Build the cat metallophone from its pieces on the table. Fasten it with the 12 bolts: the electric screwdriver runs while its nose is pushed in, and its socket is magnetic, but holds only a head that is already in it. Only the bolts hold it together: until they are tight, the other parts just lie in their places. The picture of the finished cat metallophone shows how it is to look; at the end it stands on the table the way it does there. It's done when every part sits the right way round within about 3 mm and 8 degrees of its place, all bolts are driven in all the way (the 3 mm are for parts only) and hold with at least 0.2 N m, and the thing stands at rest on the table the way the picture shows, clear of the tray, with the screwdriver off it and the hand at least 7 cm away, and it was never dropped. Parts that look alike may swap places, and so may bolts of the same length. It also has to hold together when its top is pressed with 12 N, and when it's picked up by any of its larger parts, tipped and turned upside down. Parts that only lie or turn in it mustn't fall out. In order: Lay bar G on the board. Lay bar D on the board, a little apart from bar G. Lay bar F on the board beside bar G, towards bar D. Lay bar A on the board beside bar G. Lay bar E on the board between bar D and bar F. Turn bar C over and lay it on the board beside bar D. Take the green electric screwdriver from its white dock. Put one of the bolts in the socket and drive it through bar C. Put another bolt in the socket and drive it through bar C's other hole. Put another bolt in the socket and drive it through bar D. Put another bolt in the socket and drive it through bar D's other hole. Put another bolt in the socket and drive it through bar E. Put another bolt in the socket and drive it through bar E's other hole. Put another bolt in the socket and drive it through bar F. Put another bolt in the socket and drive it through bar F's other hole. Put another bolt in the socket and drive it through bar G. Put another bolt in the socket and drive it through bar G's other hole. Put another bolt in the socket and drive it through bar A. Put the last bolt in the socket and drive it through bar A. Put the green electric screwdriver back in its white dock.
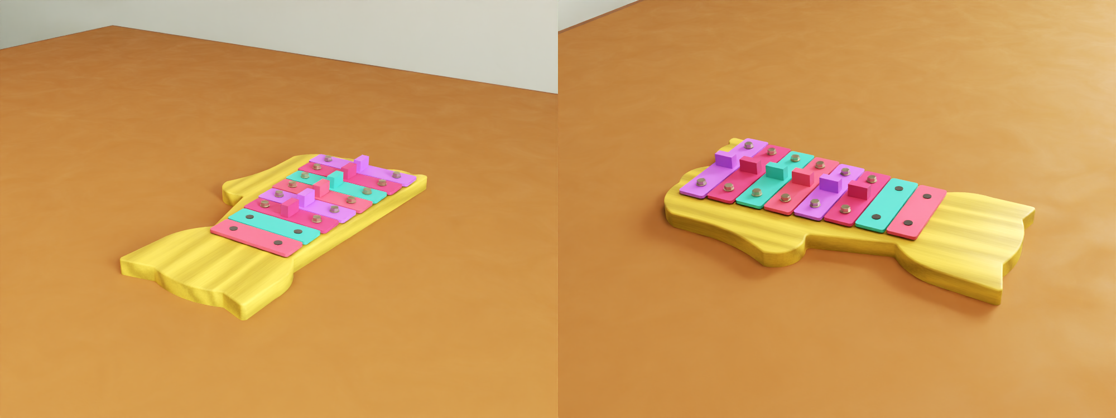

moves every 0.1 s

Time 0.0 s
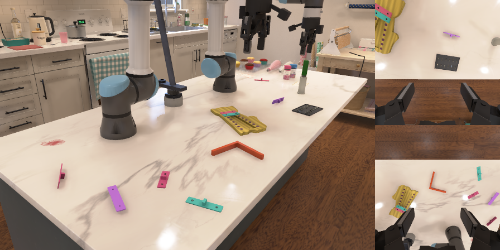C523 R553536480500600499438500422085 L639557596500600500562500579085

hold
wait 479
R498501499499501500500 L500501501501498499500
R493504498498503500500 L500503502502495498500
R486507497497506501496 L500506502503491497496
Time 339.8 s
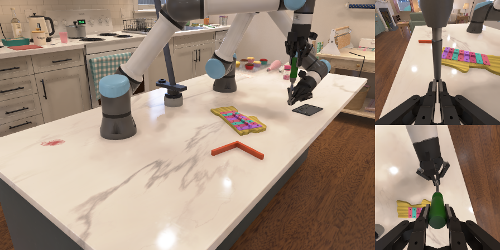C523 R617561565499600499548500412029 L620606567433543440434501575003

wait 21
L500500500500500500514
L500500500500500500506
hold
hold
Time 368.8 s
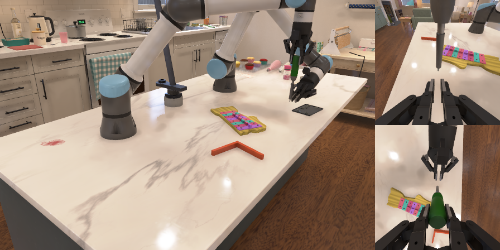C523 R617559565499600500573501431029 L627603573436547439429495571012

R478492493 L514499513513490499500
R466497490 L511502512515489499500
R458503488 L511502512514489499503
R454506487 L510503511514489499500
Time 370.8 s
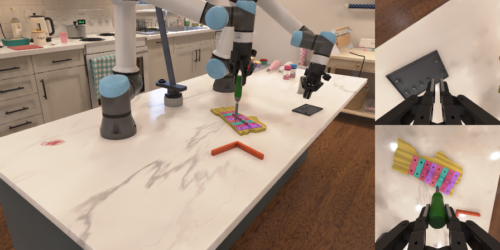C523 R555577546499600500573501432029 L651609599477596487409474469008

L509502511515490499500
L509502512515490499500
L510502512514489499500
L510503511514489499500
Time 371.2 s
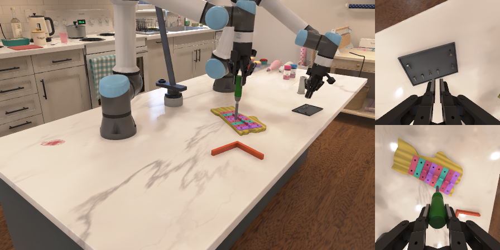C523 R555577546499600499573501431029 L655610604479598504415484449008

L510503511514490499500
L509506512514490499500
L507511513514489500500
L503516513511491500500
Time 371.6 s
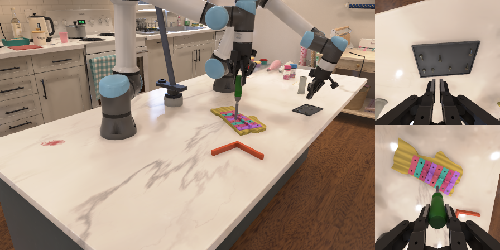C523 R555577546499600500573501432029 L658613610477595521425496434008

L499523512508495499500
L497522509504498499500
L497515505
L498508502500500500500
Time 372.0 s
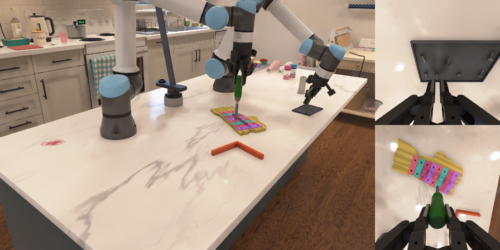C523 R555577546499600500573501431029 L657621613477594525427500432008

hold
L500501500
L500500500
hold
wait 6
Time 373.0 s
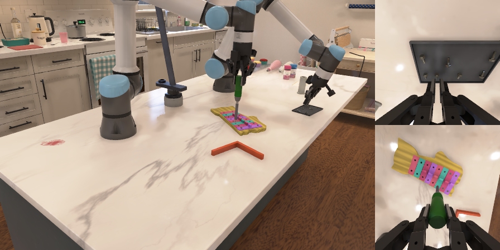C523 R555577546499600500573501431029 L657622613477594525427500432008

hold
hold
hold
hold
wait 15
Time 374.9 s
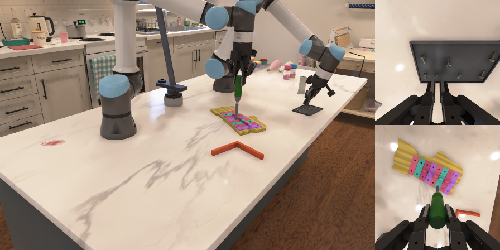C523 R555577546499600500573501431029 L657622613477594525427500432008

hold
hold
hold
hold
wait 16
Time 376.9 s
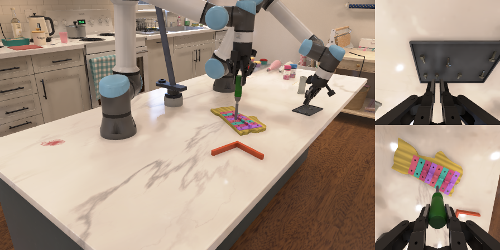C523 R555577546499600500573501431029 L657622613477594525427500432008

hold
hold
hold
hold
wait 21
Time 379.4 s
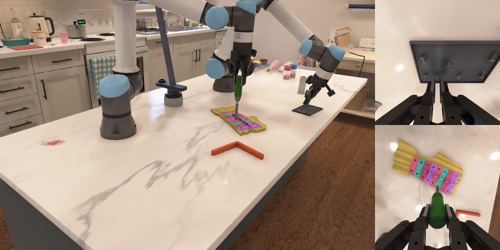C523 R555577546499600500573501431029 L657622613477594525427500432008

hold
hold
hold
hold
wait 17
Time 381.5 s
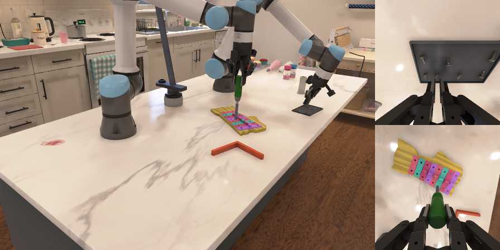C523 R555577546499600500573501431029 L657622613477594525427500432008

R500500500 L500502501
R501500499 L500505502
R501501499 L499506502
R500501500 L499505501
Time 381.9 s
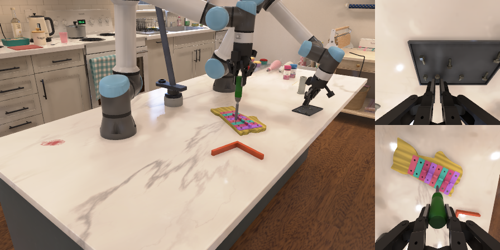C523 R555578546498600500573501431029 L657623614477594525427500432008

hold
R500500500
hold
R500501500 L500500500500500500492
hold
